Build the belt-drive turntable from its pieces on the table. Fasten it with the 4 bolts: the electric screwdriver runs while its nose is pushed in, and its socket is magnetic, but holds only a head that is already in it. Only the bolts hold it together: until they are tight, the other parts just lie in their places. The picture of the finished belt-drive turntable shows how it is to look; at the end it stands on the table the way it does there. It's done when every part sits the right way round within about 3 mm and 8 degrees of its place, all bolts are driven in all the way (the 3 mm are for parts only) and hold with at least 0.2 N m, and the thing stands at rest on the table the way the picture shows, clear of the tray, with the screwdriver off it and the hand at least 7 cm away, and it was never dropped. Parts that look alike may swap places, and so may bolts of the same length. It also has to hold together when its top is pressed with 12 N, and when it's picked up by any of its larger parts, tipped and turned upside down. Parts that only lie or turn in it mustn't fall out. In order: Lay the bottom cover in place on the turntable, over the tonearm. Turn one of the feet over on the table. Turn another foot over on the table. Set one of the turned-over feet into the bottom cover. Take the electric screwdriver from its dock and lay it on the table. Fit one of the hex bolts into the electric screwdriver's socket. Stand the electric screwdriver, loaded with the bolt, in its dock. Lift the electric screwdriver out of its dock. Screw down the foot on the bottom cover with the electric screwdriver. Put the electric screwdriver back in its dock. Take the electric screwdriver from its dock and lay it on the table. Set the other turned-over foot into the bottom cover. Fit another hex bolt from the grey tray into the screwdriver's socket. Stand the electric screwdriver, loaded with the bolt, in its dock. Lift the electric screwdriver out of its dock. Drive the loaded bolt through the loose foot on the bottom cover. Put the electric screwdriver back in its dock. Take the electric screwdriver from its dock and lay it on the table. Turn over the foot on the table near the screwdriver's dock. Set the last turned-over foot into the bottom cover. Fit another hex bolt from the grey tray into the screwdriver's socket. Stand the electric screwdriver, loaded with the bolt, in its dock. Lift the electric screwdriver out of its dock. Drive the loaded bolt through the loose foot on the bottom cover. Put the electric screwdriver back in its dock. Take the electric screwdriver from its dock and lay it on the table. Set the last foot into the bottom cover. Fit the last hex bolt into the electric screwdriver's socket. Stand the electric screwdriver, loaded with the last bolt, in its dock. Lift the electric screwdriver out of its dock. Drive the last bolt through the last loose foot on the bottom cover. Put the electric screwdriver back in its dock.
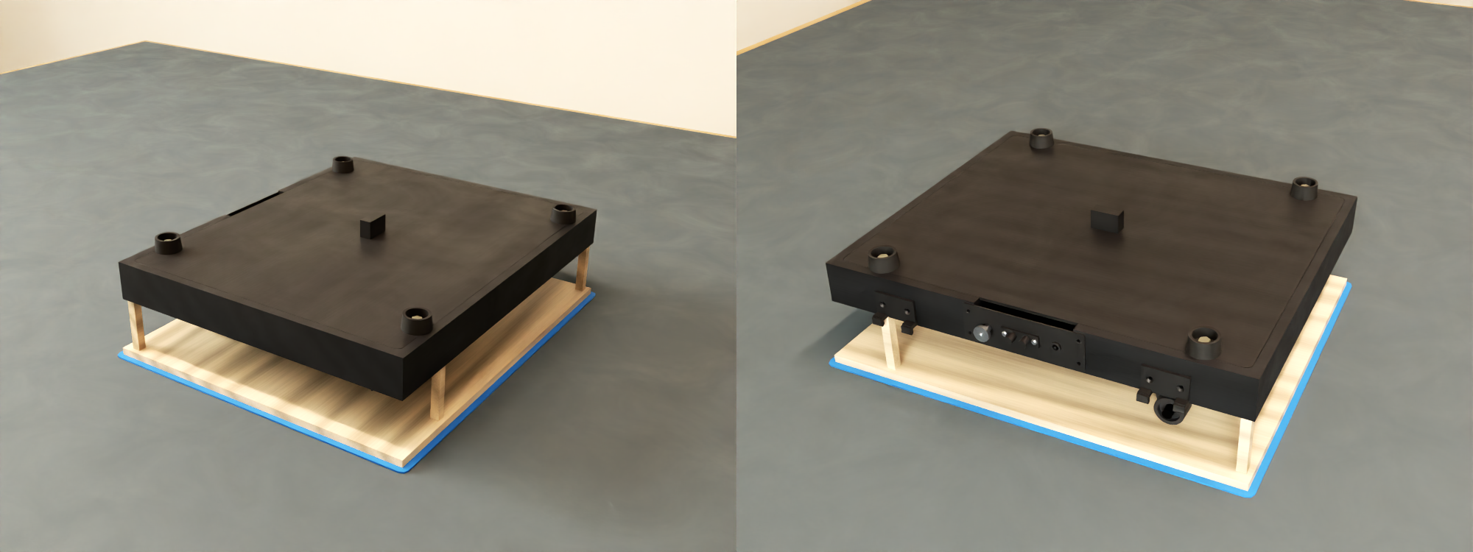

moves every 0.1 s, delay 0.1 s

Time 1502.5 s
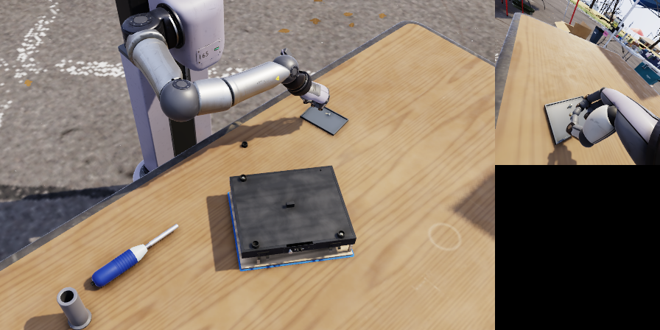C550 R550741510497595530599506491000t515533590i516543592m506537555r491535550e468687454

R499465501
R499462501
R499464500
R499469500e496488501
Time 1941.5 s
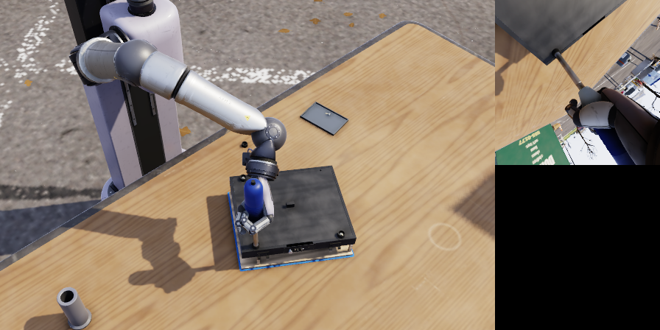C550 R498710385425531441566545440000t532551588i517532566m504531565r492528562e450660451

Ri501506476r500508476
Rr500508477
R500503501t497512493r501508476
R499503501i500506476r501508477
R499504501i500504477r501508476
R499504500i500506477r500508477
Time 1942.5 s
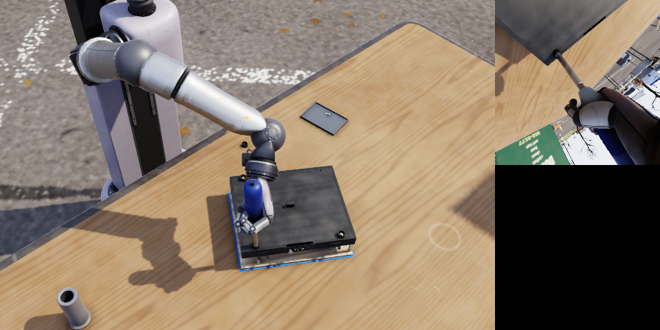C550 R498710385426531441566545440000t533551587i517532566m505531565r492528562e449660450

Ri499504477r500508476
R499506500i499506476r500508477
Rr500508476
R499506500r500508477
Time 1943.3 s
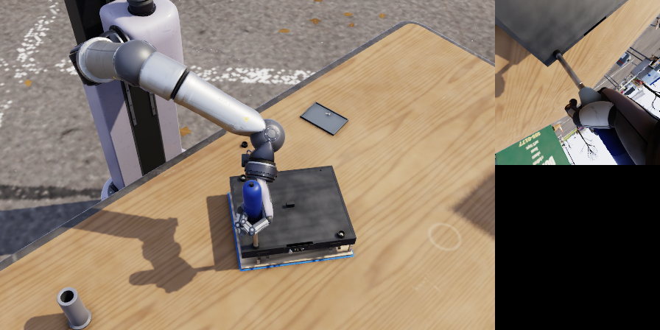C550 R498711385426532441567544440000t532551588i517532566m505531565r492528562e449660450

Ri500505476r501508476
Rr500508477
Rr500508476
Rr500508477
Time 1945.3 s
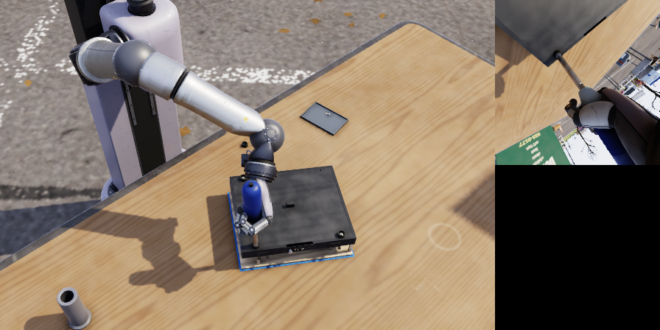C550 R498711385426532441567544440000t533551587i517532566m504531565r492528562e449660450

Rr500508476
Rr500508477
Rr500508476
Rt496512493r501508477
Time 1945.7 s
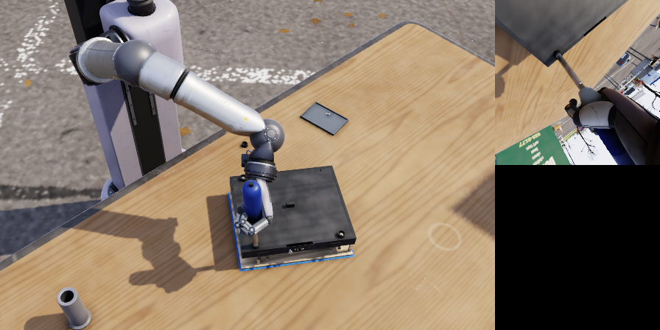C550 R498711385426532441567544440000t533551587i517532566m504531565r492528562e449660450

Rr501508476
Rr501509477
Rr500508476
Rr500508477
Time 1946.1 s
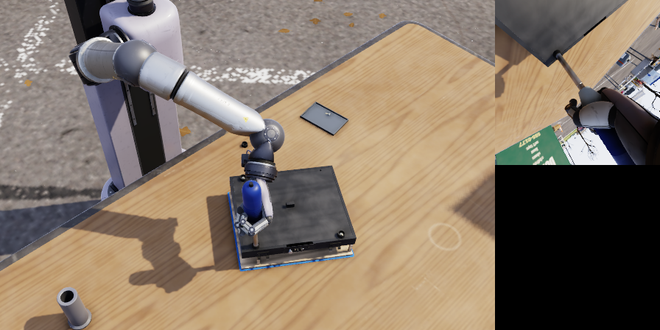C550 R498711385426532441567544440000t533551587i517532566m504531565r492528562e449660450

Rr500508476
Rr500508477
Rt495512492r500508476
Rr500508477
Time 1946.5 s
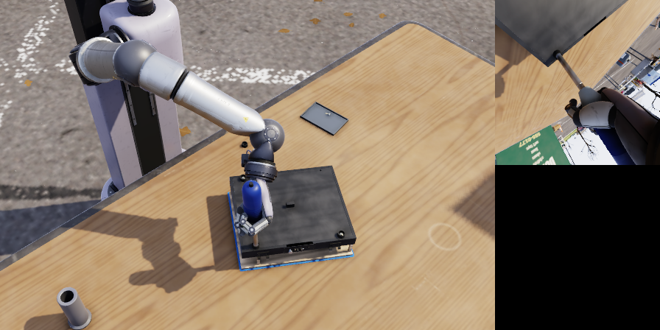C550 R498711385426532441567544440000t533551587i517532566m504531565r492528562e449660450

Rr501508476
Rr501508477
Rt496511494r501508476
Rr500508477
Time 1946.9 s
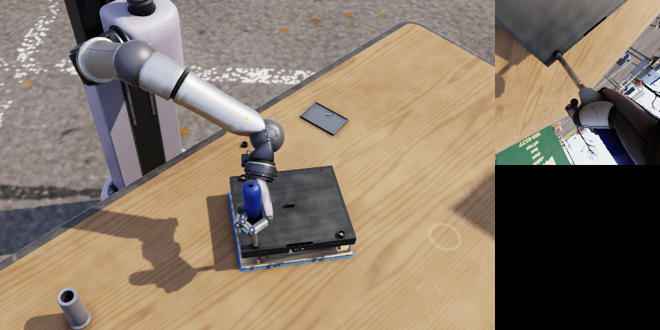C550 R498711385426532441567544440000t532552586i517532566m504531565r492528562e449660450

Rr500508476
Rr500508477
R500504501r500508476
R501502501r500508477
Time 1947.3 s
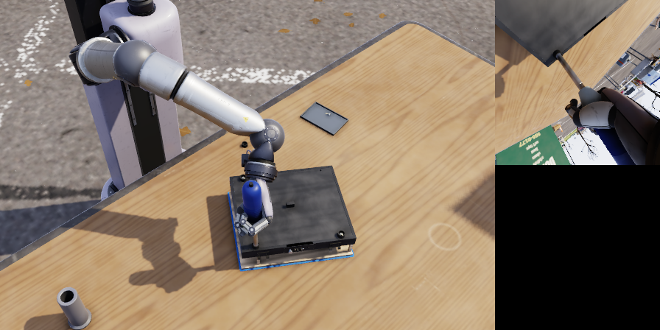C550 R498711385426532441567544440000t532552587i517532566m504531565r492528562e449660450

R502500501t496511494r500508476
R502498502r501508477
R502495502r501508476
R502493503r501508477
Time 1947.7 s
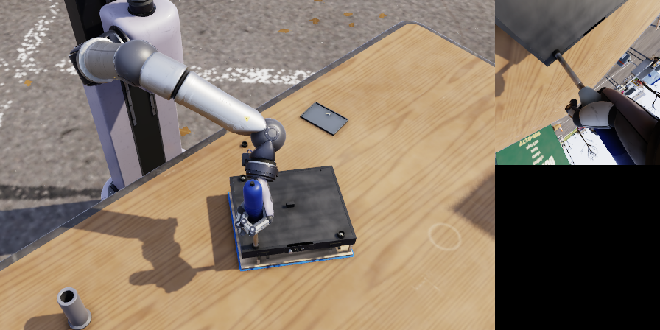C550 R498710385426531441566545440000t532551587i517532566m504531565r492528562e450660451

R502491503r500508476
R502488503t497511494r500508477
R502484503r500508476
R502482504r500508477
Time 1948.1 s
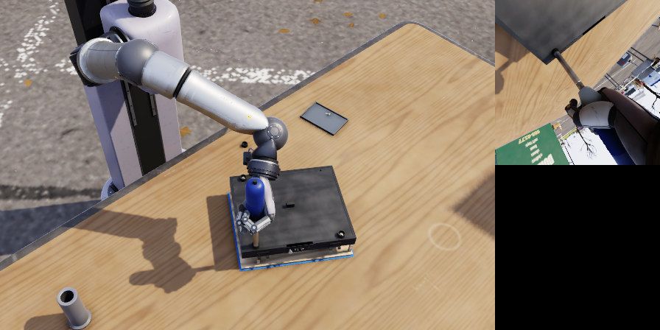C550 R499708386425529441566546440000t533551588i517532566m505531565r492528562e450659452

R503484504r500508476
R503487504r500508477
R503490503r500508476
Rr500508477
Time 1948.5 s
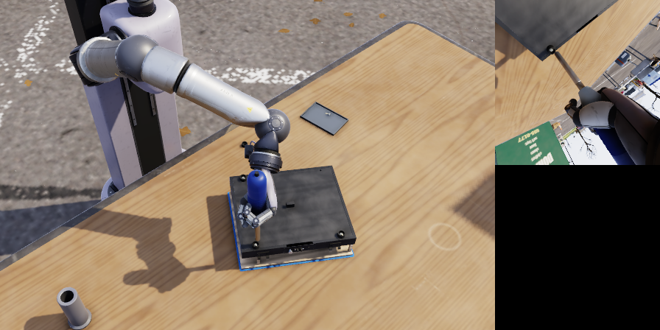C550 R500704386425529441566546440000t533551588i517532566m505531565r492528562e450658453

Rr500508476
Rt496511493r500508477
Rr501508476
Rr500508477
Rr500508476
Rt496511494r500508477
Rr501508476
Rr500508477
Rr500508476
Rr500508477
Rr500508476
Rr500508477
Rr501508476
Rr501508477
Rr501508476
Rt495511494r500508477
Rr500508476
Rr500508477
Rr500508476
Rt496511494r500508477
Rr500508476
Rr500508477
Rr500508476
Rr500508477
Rr500508476
Rr500508477
Rr500508476
Rr500508477
Rr501508476
Rr500508477
Rr501508476
Rr500508477
Rr500508476
Rr500508477
Rr500508476
Rt497511494r500508477
Rr500508476
Rr500508477
Rr501508476
Rt496511493r500508477
Rr501508476
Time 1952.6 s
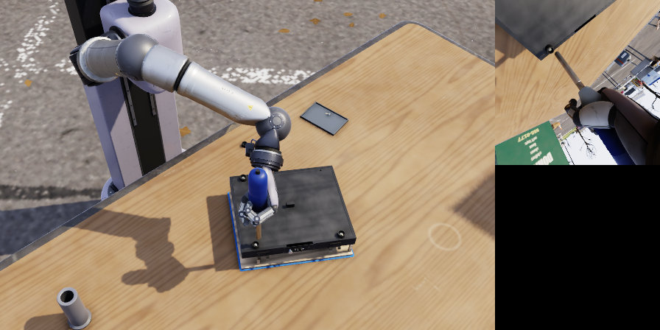C550 R500703386425529441566546440000t532551587i517532566m504531565r492528562e450658453

Rr500508477
Rr500508476
Rr500508477
Rr500508476
Rr500508477
Rr500508476
Rr500508477
Rt496511494r500508476
Rr500508477
Rr501508476
Ri499506477r501509477
Rr501508476
Rt495511494r500508477
Rr500508476
Rr500508477
Ri500506477r500508476
Rr500508477
Rr500508476
Rt496511494r500508477
Rr500508476
R499495502r500508477
R499488502r500508476
R499481502r500508477
R499478502r500508476
R500480502r500508477
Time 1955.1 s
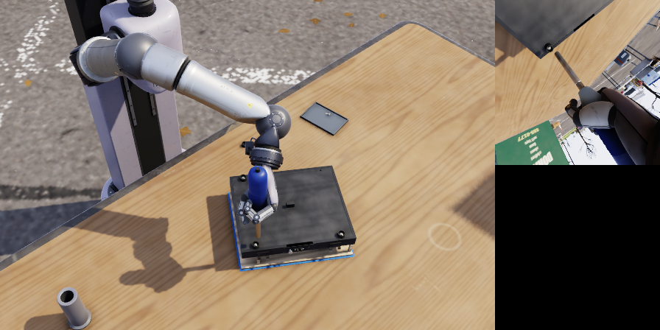C550 R500701387425529441566546440000t532551587i517532566m505531565r492528562e450657454

Rr501508476
Rr501508477
Rr501508476
Rr500508477
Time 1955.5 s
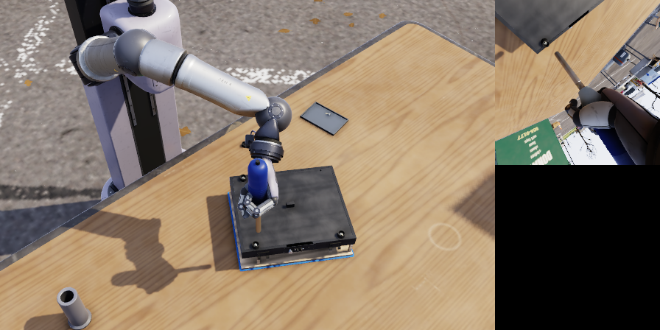C550 R500697387425529441565546440000t532551587i517532566m505531565r492528562e449656454

Rr500508476
Rt497511494r500508477
Rr500508476
Rr500508477
Rr500508476
Rr500508477
Rr500508476 B495494500
Rr500508477 B487483500
Rr500508476 B477471500
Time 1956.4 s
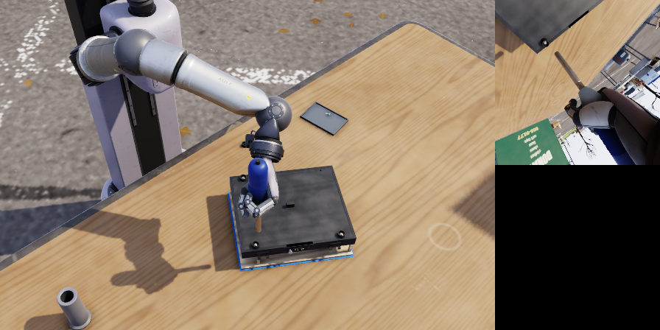C550 R499697387425529441565546440000t533551588i517532566m505531565r492528562e446656454

R494496501r500508477 B469461500
Rt496512493r501508476 B464455501
Rr500508477 B463454501
Rr501508476 B466457501
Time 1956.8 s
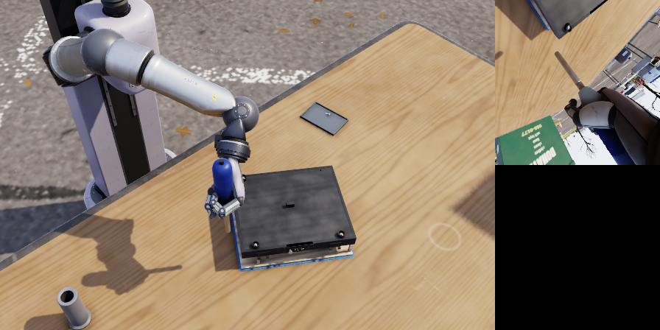C550 R477696386425529441566545440000t533551588i517532566m505531565r492528562e424656453

Rr500508477 B472465500
Rt495512493r500508476 B481476500
Rr500508477 B491489500
Rr500508476
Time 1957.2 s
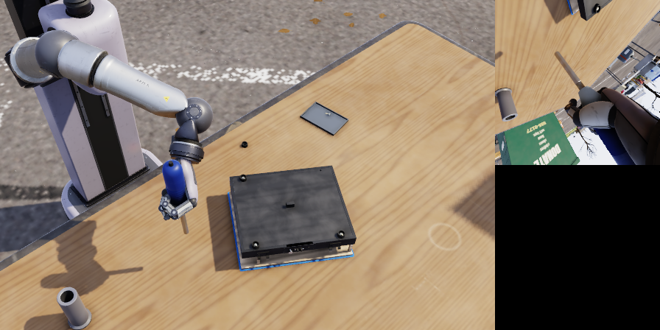C550 R460696385425530440566545440000t533551588i517532566m505531565r492528562e411656453

Rr500508477
Rr500508476
Rr500508477
Rr501508476
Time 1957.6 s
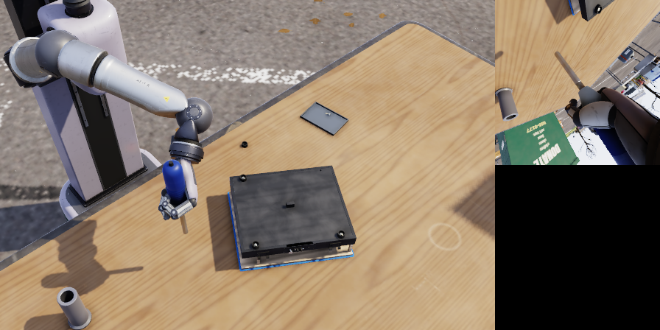C550 R462697385425529440566546440000t532551588i517532566m505531565r492528562e411656453

Rr501508477
Rr501508476
Rr500508477
Ri501506477r500508476
